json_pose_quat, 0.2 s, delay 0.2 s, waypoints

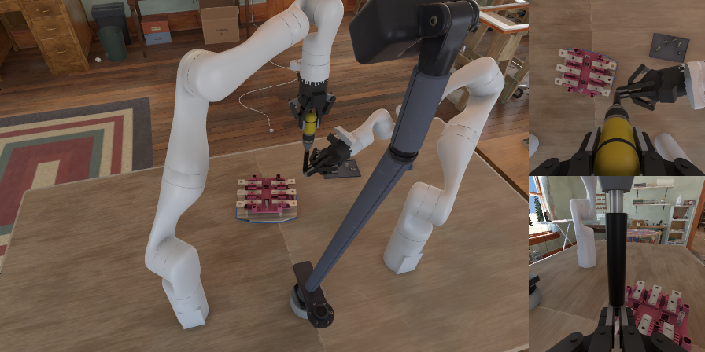R 354 -121 181, -25 94 -24, 97 26 0, 5. L 350 -100 390, 0 0 -100, 0 -100 0, 36. Camera -408 223 989, 68 -17 -71, -25 -97 -1
{"right": {"position": [0.354, -0.121, 0.181], "rotation": [0.489, -0.480, -0.626, -0.373], "gripper": 0.005}, "left": {"position": [0.350, -0.100, 0.390], "rotation": [0.001, 1.000, -0.002, -0.001], "gripper": 0.036}}

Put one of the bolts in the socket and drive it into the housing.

{"right": {"position": [0.354, -0.121, 0.180], "rotation": [0.489, -0.480, -0.625, -0.374], "gripper": 0.020}, "left": {"position": [0.350, -0.100, 0.388], "rotation": [0.000, 1.000, 0.003, -0.002], "gripper": 0.000}}
